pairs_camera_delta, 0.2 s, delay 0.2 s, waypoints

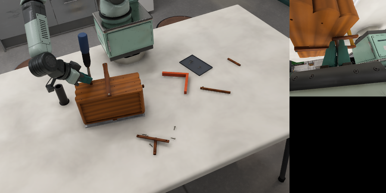R -237 -72 1138, 50 17 85, -68 -53 51, 10. Camera 920, -8 -71 -70

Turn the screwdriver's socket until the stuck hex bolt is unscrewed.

position x=+5 y=+0 z=-1 rotation rx=-1.2 ry=-11.0 rz=-12.0 grip=-10
